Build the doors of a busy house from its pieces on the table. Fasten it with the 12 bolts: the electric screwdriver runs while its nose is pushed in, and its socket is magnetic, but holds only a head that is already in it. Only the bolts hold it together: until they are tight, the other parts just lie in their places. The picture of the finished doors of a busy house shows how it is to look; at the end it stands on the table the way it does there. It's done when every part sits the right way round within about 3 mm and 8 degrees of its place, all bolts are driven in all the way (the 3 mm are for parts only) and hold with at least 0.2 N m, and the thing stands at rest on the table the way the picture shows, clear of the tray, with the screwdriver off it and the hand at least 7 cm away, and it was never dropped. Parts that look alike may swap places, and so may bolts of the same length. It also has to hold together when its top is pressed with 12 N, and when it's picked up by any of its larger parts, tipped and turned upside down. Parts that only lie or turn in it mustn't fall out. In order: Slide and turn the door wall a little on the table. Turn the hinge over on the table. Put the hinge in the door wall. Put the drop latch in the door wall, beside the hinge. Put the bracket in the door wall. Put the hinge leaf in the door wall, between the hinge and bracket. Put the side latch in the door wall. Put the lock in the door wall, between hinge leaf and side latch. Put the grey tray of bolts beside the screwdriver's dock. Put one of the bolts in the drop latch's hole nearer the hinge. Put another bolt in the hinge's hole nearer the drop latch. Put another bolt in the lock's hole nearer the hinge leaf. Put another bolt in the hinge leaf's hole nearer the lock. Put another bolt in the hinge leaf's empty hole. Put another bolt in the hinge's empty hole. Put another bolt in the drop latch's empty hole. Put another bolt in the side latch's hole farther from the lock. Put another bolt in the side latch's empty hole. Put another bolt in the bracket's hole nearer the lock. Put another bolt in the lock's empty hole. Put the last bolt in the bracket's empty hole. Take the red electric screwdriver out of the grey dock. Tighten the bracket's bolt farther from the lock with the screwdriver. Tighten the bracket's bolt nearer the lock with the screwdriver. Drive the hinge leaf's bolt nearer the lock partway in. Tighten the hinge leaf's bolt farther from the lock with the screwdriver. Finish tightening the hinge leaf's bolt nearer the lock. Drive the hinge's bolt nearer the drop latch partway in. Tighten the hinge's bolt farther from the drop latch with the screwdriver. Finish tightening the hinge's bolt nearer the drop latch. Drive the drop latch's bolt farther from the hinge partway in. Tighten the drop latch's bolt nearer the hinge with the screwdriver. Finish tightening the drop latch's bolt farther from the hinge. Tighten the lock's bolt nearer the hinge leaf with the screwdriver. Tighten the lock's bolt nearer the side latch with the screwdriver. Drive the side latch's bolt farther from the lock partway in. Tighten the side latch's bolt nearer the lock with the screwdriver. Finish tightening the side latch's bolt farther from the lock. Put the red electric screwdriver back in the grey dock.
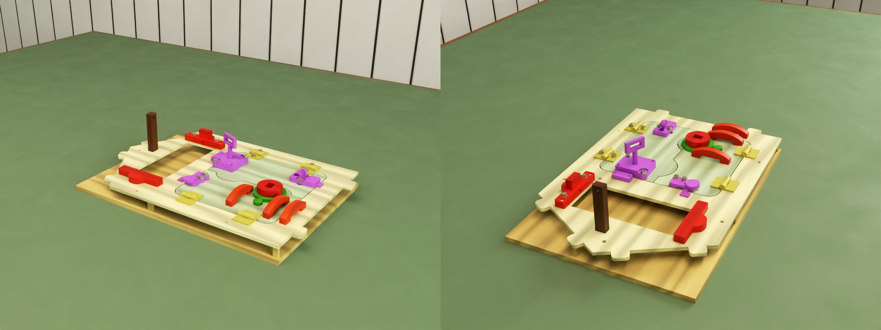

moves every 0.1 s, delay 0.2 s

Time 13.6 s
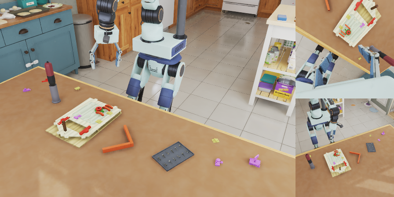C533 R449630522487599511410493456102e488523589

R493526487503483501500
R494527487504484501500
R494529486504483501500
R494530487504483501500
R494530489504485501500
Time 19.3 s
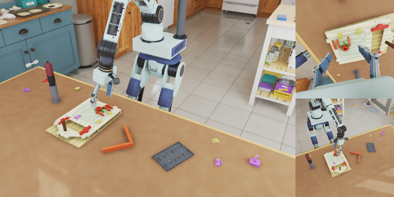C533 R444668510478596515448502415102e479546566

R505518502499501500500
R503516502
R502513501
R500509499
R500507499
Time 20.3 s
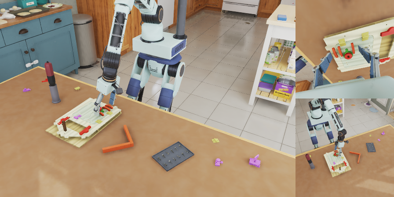C533 R446679510478596515447501415102e479551562

hold
R500500500
hold
hold
hold
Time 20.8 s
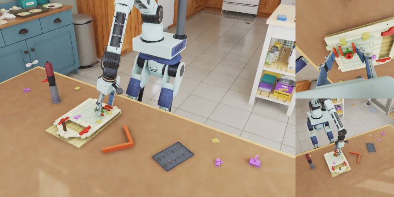C533 R446679511478596515447501415078e479551562

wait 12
R500500500500501500500
R502501500500503500500
R504501500500505500500
R508501499500509500500
R510501499500511500500
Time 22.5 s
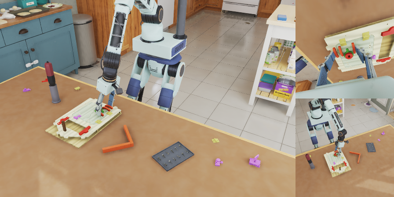C533 R446679510478596515445501416078e480552562

R510501498500511500500
R510501499500512500500
R510501499500512500500
R510501498500511500500
R511501498500512500500
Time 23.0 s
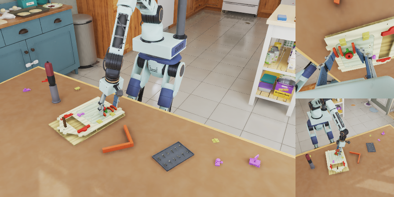C533 R452679509482596520429501429078e482553560

R510500498500512500500
R509500499500511501500
R509501499500511500500
R510501498500511500500
R511501498500510500500
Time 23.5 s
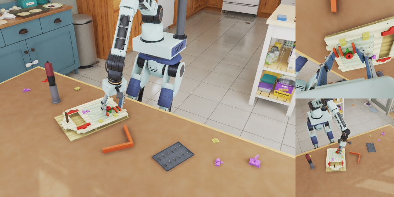C533 R456679509486596523417501444078e484555558

R510500499500510500500
R509501500500509501500
R507501499499507501500
R504501499499504501500
R503501499
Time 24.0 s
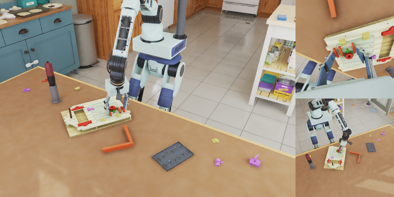C533 R461679508490596525409501458079e486556557

hold
hold
hold
hold
hold
R501501500500501500500
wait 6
R501501500500501500523
hold
hold
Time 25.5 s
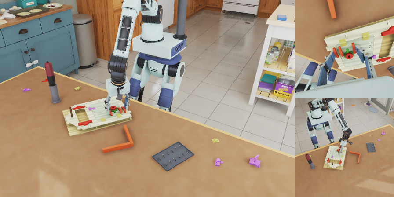C533 R462679508490596525409501460078e486556557

hold
R499499500
R499496500
R500491500
R500485500
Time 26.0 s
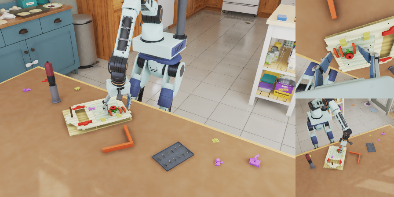C533 R462679508490596525408501460102e487556557

R500481500
R500482500
R500485500
R500489500
R500491500
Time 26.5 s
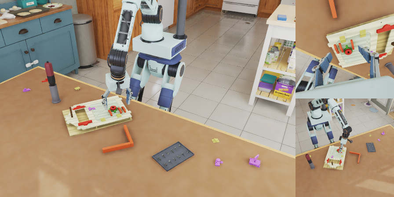C533 R462671508490596525408501460101e487551559

R500494500
hold
hold
hold
hold
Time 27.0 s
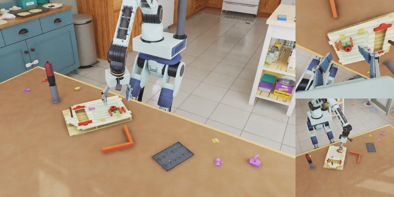C533 R462667508490596525408501460101e487549561

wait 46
R500499500
R500494500
R499489502500500500479
R494485506499501500500
R487484511498501500500
R476487521497502499500
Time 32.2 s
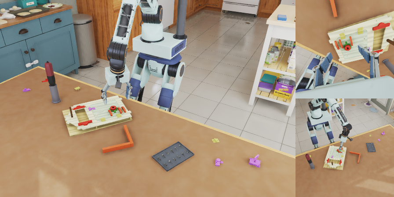C533 R461663509490596525408500461088e487546563

R468493529497504499500
R464497533496505499500
R464500533496504499500
R464502533496504499500
R464504533496504499500
